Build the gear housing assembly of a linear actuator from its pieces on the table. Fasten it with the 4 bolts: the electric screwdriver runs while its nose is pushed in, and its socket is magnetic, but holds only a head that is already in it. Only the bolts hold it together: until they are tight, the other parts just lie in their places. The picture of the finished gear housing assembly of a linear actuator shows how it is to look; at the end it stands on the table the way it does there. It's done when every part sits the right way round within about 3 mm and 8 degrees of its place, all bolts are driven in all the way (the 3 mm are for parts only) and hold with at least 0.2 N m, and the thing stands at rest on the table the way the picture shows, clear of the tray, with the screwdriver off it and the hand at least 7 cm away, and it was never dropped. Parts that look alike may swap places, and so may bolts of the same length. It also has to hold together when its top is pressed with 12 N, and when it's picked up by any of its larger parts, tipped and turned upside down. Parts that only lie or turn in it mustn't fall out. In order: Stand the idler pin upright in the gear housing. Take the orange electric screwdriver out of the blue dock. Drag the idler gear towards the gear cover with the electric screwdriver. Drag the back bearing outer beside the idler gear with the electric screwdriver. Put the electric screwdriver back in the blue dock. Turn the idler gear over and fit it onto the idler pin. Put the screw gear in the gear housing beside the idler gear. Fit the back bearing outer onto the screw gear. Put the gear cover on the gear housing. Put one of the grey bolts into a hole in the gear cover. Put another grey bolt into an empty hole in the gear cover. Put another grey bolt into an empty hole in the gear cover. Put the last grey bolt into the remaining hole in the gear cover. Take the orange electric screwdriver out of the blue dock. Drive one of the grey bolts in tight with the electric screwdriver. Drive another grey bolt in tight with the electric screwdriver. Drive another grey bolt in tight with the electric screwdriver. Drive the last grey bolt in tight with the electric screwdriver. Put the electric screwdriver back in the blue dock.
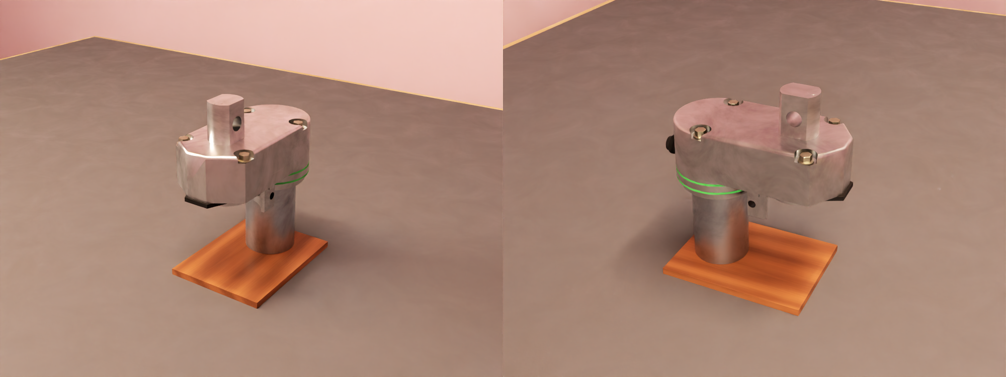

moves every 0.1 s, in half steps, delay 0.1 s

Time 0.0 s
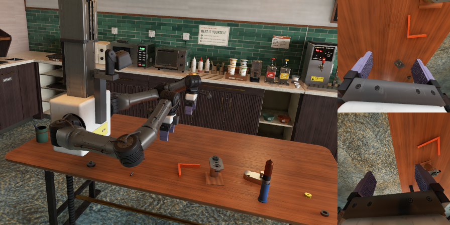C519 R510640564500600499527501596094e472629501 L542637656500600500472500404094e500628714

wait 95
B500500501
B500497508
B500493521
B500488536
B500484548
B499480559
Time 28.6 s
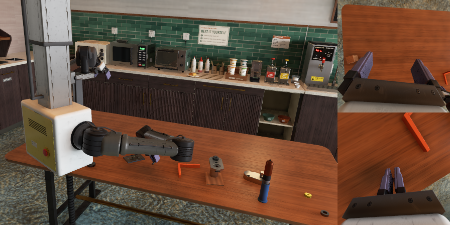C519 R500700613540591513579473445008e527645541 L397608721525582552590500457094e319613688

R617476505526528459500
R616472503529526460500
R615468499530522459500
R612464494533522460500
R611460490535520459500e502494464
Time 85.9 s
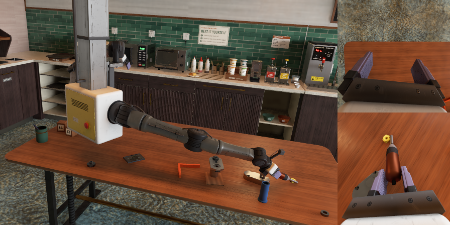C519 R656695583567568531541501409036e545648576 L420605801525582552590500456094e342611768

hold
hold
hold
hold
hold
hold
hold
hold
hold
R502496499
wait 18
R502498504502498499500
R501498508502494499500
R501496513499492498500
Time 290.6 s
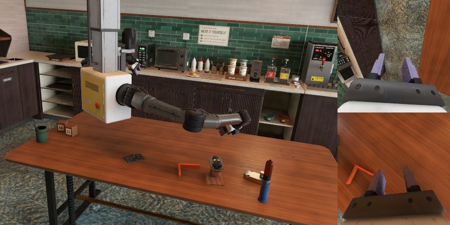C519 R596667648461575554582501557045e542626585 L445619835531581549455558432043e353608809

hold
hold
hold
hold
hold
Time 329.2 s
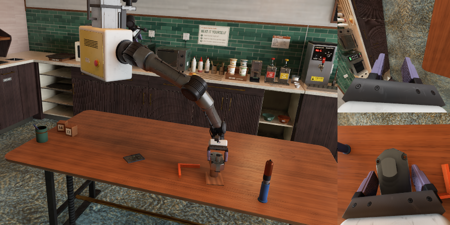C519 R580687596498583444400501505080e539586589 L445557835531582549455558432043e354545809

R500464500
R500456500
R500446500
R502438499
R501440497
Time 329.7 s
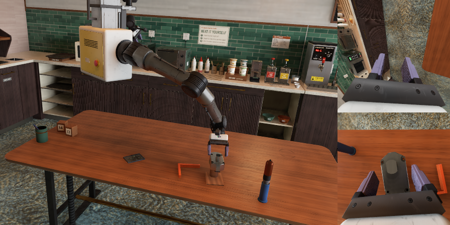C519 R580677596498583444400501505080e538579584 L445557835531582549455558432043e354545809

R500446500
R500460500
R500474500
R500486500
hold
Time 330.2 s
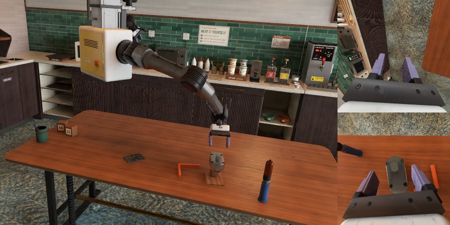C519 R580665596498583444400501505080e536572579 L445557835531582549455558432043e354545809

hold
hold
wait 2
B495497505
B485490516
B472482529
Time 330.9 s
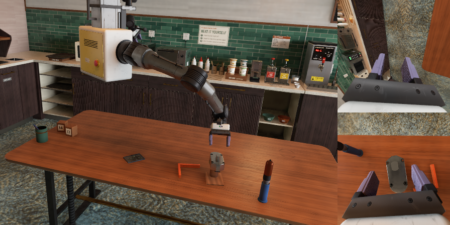C519 R581664597499583444400501504080e536572579 L443557835531581549456558432043e353545808

B461476540
B452472547
B447472551
B445474552
B448477549
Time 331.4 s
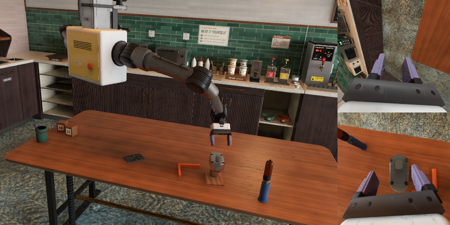C519 R583664597508583445401501488080e542572574 L409557811523582553467558425043e327545774

B456482542
B466488532
B479493520
B491497509
B490498509
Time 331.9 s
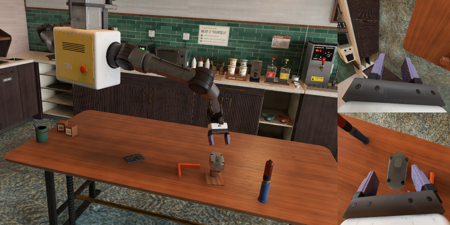C519 R582664599514583446403501476080e545572571 L383557790516582556477558422043e304545740

B479494520
B463489534
B451488544
B443488550
B439488553
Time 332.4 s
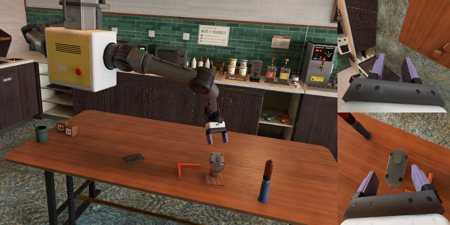C519 R579664603520583448406501466080e545572570 L361557771510582557485558420043e290545717

B440491552
B446494547
B456497538
B469499527
B484500515
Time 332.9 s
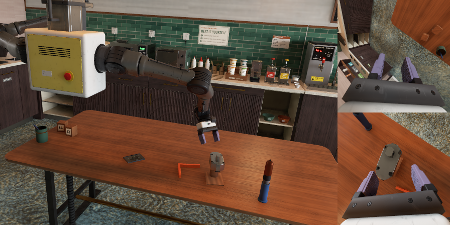C519 R569664605528583452413501450080e542572568 L327557735500582558499558418043e265545667

hold
hold
hold
hold
hold
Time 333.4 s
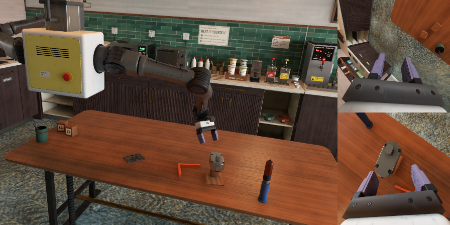C519 R568664607529583453414501449080e541572568 L324557732499582558500558418043e262545660

hold
hold
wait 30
R497502503
R487510510500496500500
R474520520503490501500
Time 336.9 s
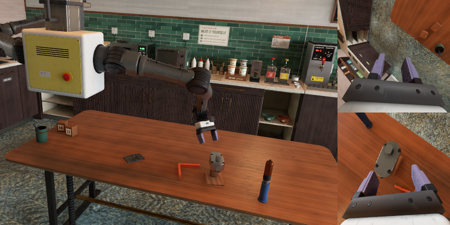C519 R568664607529583453414501449080e541572568 L324557732499582558500558418043e262545660

R458534533503484501500
R445544545503480501497
R436552553504476500507
R429552554505472502504
R427550553504468500500
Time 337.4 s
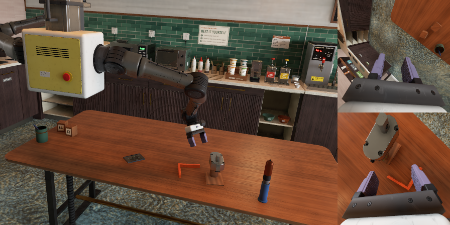C519 R555675618536584461424502435080e540579575 L324557732499582558500558418043e262545660

R425548554504466500490
R422546553502466499497
R419542550501464497500e479540548
R414536547503464497500
R410532545503464497494
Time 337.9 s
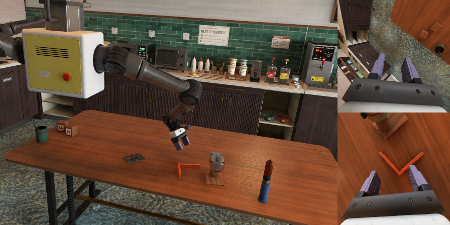C519 R534687631547585476449505414071e535590586 L324557732499582558500558418043e262545660

R409528541500462496500
R406524540499462494491
R403518539499462492500e463540551
R405514536501464491500
R402508535500464489500
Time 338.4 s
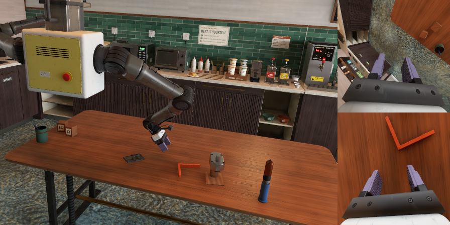C519 R509693642557582494481506402062e527602598 L324557732499582558500558418043e262545660

R400504531497466488500e453536553
R400496530497468488500
R401492527497468488500
R400494521497470488500
R401500518497474488500e437530551
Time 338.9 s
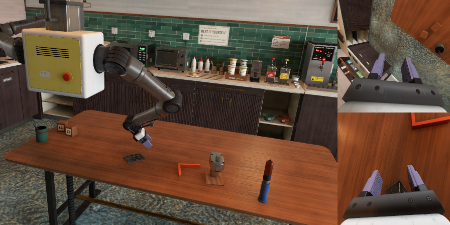C519 R483693650565575512513505401062e514611611 L324557732499582558500558418043e262545660

R410514519496476491500
R429530517496480491500
R457544507497486493500e446522532
R481544502500492496500e460510528
R497534503501496497500
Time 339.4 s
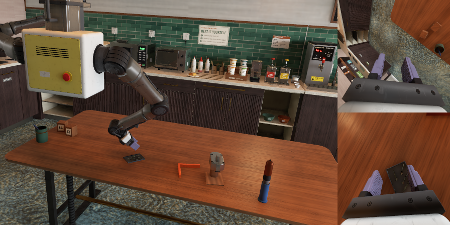C519 R464700653568570522530500405062e497619622 L323557732499582558500558418043e262545660

R500524500
hold
hold
hold
hold
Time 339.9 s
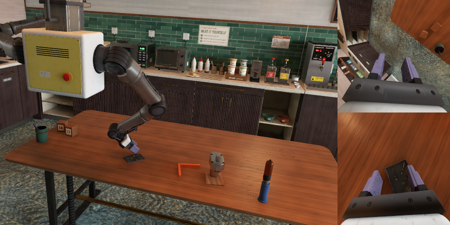C519 R464704653568570523531500405062e494621624 L324557732499582558500558418043e262545660

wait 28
R500500500500500500494
hold
hold
hold
R500500500500500500494
hold
R500500500500500500494
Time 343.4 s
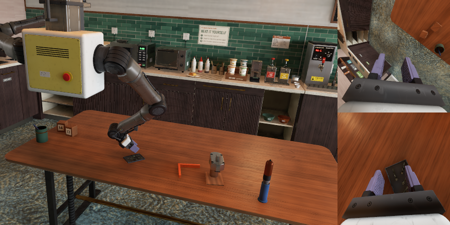C519 R464704653568570523531500405052e494620624 L324557732499582558500558418043e262545660

hold
R500500500500500500494
hold
R500500500500500500494
hold
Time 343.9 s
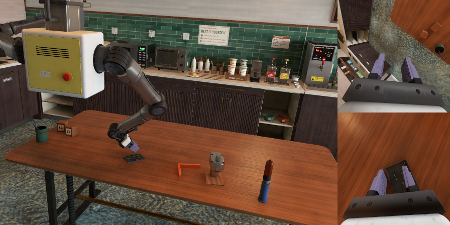C519 R464704653568570523531500405040e494620624 L324557732499582558500558418043e262545660

R500500500500500500494
hold
R500500500500500500494
hold
R500502500500500500496
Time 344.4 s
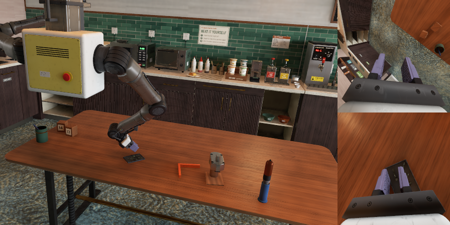C519 R464704653568570523531500405022e494620624 L324557732499582558500558418043e262545660

R500508500
R500518500
R500524500
R502524499500502500500
R502524499
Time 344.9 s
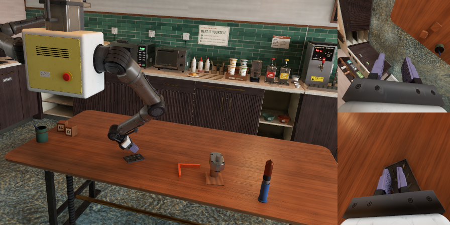C519 R464707653568570523531500405018e492622623 L324557732499582558500558418043e262545660

R502526499
R500524500
R501522502
R501514502
R500506500
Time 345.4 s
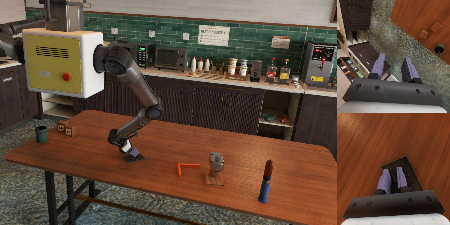C519 R465713653568570522530500405018e489625622 L324557732499582558500558418043e262545660

hold
R500500500498500501494
hold
hold
hold
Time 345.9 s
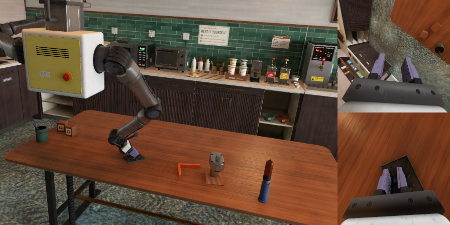C519 R465714654568570521530500405018e488625622 L324557732499582558500558418043e262545660

hold
R500500500502500499496
hold
R499500498500500500500
hold
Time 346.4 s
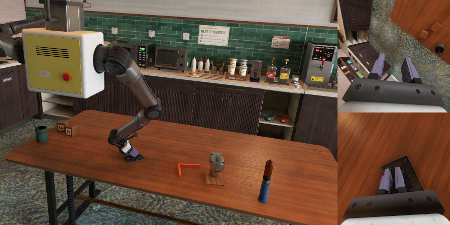C519 R465714653568570522530500405011e488625622 L324557732499582558500558418043e262545660

hold
R500500500500500500497
R500500500500500500497
R500500500500500500497
R500500500500500500497
R500500500500500500497
R500500500500500500497
R500500500500500500497
R500500500500500500497
R500500500500500500497
R500500500500500500497
R500500500500500500497
R500500500500500500497
R500500500500500500497
R500500500500500500497
R500500500500500500497
R500500500500500500497
R500500500500500500497
R500500500500500500497
R500500500500500500497
R500500500500500500497
R500500500500500500497
R500500500500500500497
R500500500500500500497
R500500500500500500497
R500500500500500500497
R500500500500500500497
R500500500500500500497
R500500500500500500497
R500500500500500500497
R500500500500500500497
R500500500500500500497
R500500500500500500497
R500500500500500500497
R500500500500500500497
R500500500500500500497
R500500500500500500497
R500500500500500500497
R500500500500500500497
R500500500500500500497
R500500500500500500497
R500500500500500500497
R500500500500500500497
R500500500500500500497
R500500500500500500497
R500500500500500500497
R500500500500500500497
R500500500500500500497
R500500500500500500497
R500500500500500500497
R500500500500500500497
R500500500500500500497
R500500500500500500497
R500500500500500500497
R500500500500500500497
R500500500500500500497
R500500500500500500497
R500500500500500500497
R500500500500500500497
R501496502500500500497
R501482502500500500497
R503466501498500501497
R508452499493496499497
R518444497486492497497e540462513
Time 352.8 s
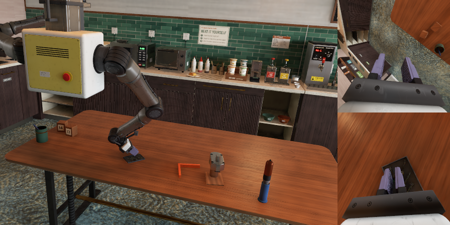C519 R465710653568570521530500405011e491624622 L324557732499582558500558418043e262545660

R547446493475486498497
R578454489468480496497
R599472482462476497500
R604488480459474496500e564444488
R604494478457474496500
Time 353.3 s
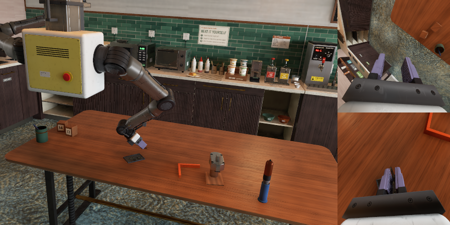C519 R480698651567573515544477413011e506611622 L324557732499582558500558418043e262545660

R604492478456472499500
R602490474453470502500
R598486474453468502500e547444482
R593482474453468502500
R593478474454468504497e542454467
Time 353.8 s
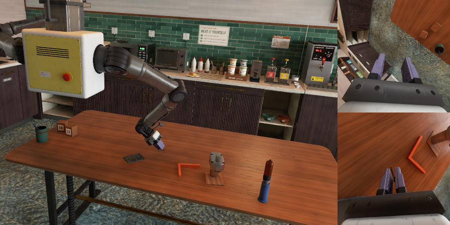C519 R507696644565576501563447444011e520597618 L324557732499582558500558418043e262545660

R591476470455468506500
R587472465455468506500e543464447
R587470465456468508500e540468440
R586468461455468511500e537468434
R587462459455468512500
